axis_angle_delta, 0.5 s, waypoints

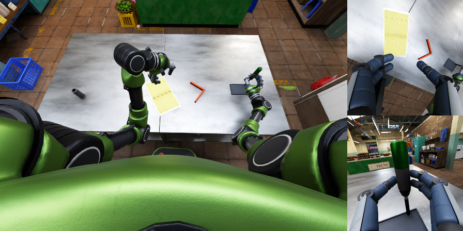R 684 -527 882, 97 -24 5, -24 -97 -1, 23, tips 0 -24 145, 12 16 146, -12 17 146. L 475 74 1097, 30 -7 -95, 47 -85 21, 49, tips 0 34 146, 12 -32 146, -12 -33 147. Base. Camera 89 2 1577, 36 2 -93, 6 -100 0

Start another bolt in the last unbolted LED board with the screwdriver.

right position: 0.0 -0.1 0.0; rotation: 0.01 0.01 1.00 6.0; gripper: 0.8; thumb: 0.0 2.1 -0.8; index: 0.0 -1.9 -0.9; middle: 0.0 -1.7 -0.7
left position: 0.0 -0.1 0.0; gripper: 4.9; thumb: 0.0 -0.1 -0.1; index: 0.0 0.0 0.0; middle: 0.0 0.0 0.0
base: 0.0 0.0 0.0
